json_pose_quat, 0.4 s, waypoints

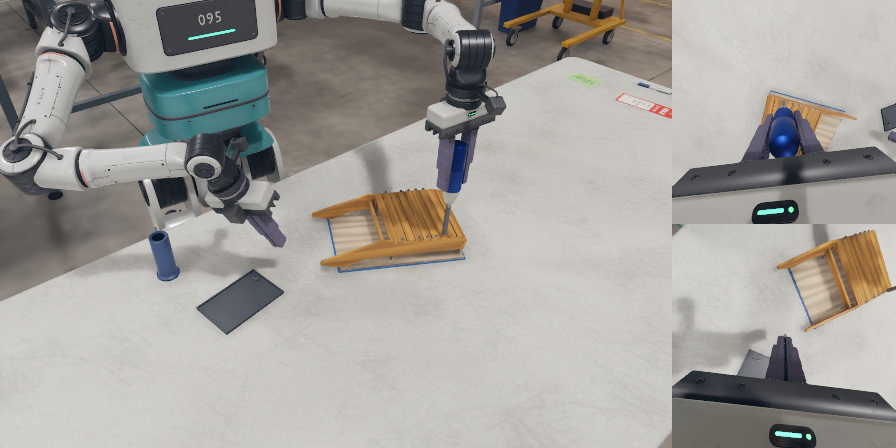R 450 -23 91, 1 44 -90, 80 53 27, 2. L 588 296 207, 1 0 -100, 3 -100 0, 37. Base. Camera 1227 -339 809, -67 39 -63, 51 86 0
{"right": {"position": [0.450, -0.023, 0.091], "rotation": [0.097, -0.438, -0.870, -0.203], "gripper": 0.002}, "left": {"position": [0.588, 0.296, 0.207], "rotation": [0.001, -1.000, -0.016, -0.006], "gripper": 0.037}, "base": [0.000, 0.000, 0.000]}

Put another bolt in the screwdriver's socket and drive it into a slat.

{"right": {"position": [0.431, -0.005, 0.114], "rotation": [0.199, -0.612, -0.728, -0.237], "gripper": 0.000}, "left": {"position": [0.588, 0.296, 0.204], "rotation": [0.000, -1.000, -0.016, -0.007], "gripper": 0.027}}
